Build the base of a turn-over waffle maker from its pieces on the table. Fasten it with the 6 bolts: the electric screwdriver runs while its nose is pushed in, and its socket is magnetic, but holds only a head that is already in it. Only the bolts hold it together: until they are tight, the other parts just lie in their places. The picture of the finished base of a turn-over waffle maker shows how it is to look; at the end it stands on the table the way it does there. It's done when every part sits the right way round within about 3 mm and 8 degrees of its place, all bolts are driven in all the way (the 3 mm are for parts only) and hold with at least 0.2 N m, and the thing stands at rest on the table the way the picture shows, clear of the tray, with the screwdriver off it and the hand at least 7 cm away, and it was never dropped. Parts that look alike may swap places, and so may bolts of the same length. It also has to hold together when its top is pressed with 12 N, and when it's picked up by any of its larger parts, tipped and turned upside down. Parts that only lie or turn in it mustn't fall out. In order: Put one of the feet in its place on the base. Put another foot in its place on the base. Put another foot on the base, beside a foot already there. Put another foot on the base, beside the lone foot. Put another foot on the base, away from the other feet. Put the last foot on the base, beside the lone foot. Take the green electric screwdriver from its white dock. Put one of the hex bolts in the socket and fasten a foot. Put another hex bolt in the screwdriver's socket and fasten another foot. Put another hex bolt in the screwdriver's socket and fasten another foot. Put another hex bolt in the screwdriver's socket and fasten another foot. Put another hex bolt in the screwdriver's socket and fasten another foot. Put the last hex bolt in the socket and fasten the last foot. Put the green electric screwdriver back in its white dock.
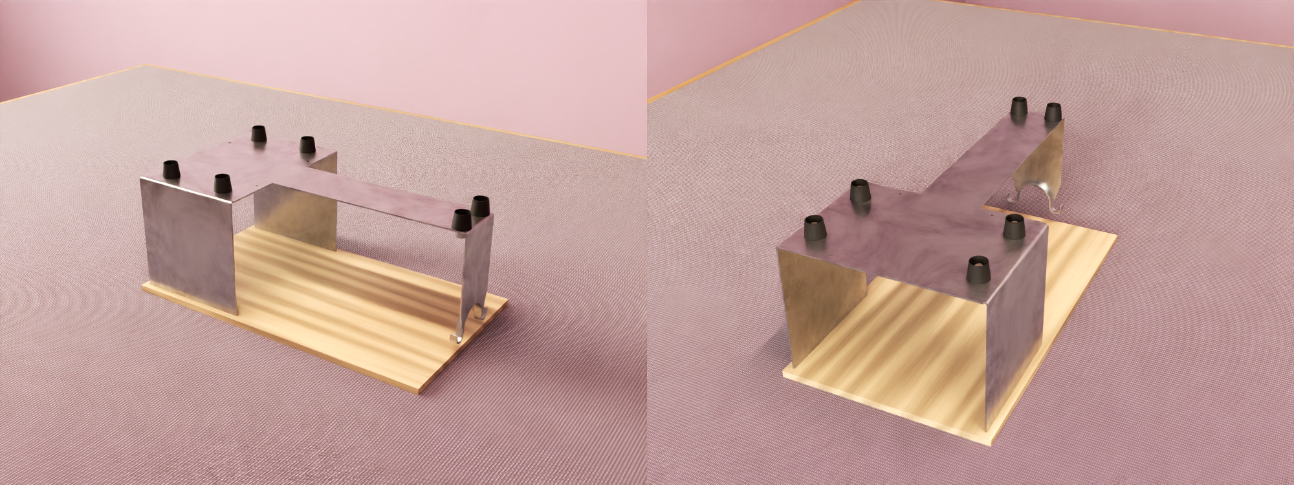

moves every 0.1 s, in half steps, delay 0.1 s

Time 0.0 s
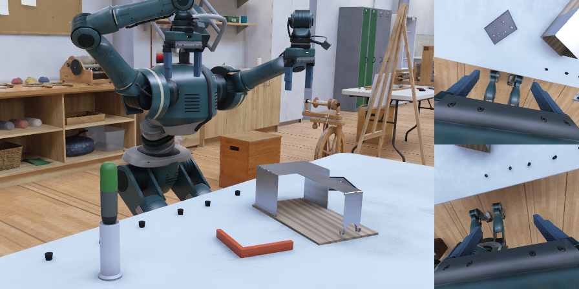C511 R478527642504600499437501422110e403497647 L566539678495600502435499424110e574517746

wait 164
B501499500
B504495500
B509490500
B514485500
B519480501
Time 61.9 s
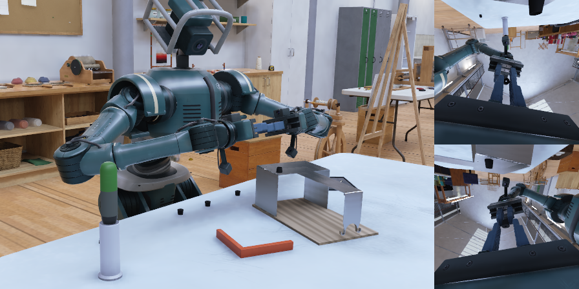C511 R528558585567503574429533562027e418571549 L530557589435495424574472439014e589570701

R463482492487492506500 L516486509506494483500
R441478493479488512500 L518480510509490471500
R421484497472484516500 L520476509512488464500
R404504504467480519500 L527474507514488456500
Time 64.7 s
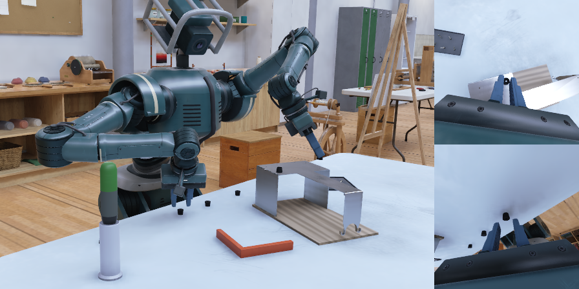C511 R480609584494587549402504482027e407563551 L572577603548588497498498400013e565502670

hold
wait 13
R500502500 L500502500
R499508502 L500510500
R499514502 L500516500e497502497
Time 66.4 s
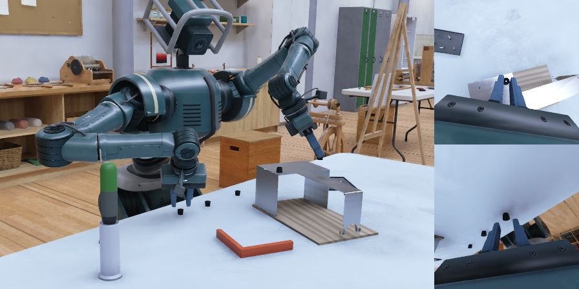C511 R480609584494587549402504482027e407563551 L572577603548588497498498400013e566502670

R499518502 L499518502
R497516501 L499518502
R499512502 L502518501
R500510500 L502514501
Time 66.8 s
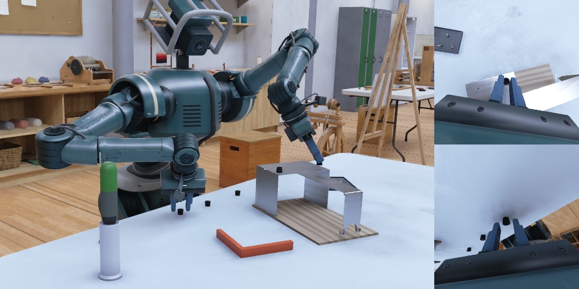C511 R479612584494587549402504482027e406564551 L572581603548588497498498400013e565503669

R500506500 L500510500
R498502499 L500508500
L501504498
R500500500
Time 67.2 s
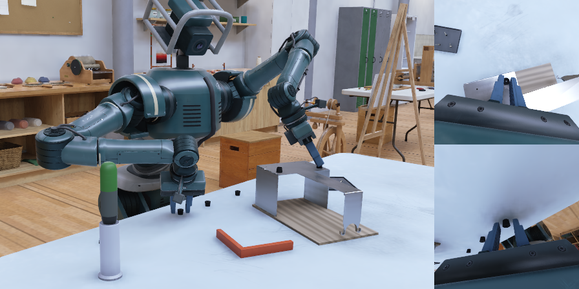C511 R479613584494587549402504482027e406564551 L572583603548588497498498400013e566504668

hold
R500500500500500500484
hold
hold
hold
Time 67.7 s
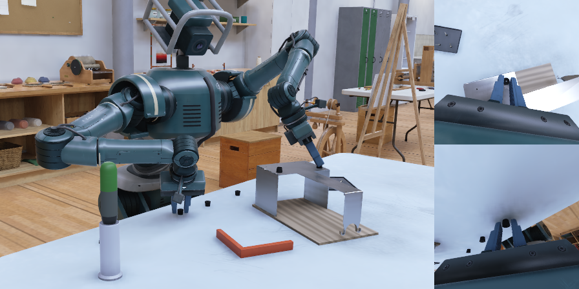C511 R479613584494587549402504482016e406564551 L572583603548588497498498400013e566504668

L500502500500500500514
L500502500500500500510
hold
hold
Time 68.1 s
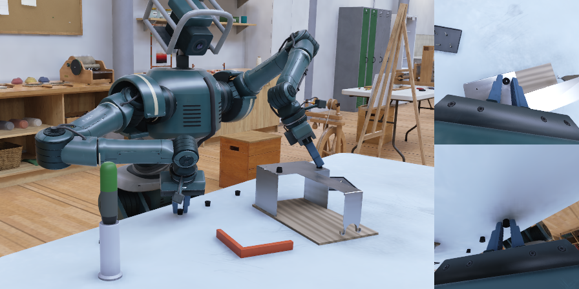C511 R479613584494587549402504482016e406564551 L572583603548588498498498400019e566504668

hold
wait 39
R501496498 L498496499
R502490494 L494490498
R503478490503500497500 L490484499497502503500
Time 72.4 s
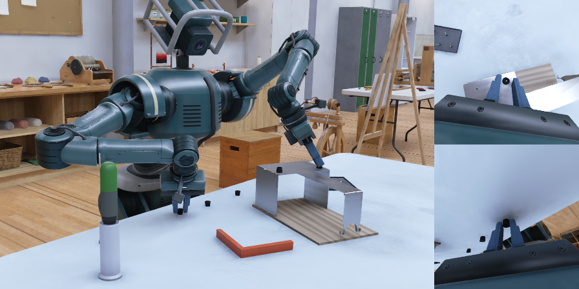C511 R479613584494587549402504482016e406564551 L571582603548588497498498400023e566504668

R506468489506500494500 L487478500492504506500
R509452492511498487500 L486472498486506510500
R515438494515498480500 L482470496482510515504
R521432499519498473500 L483474494476512522500
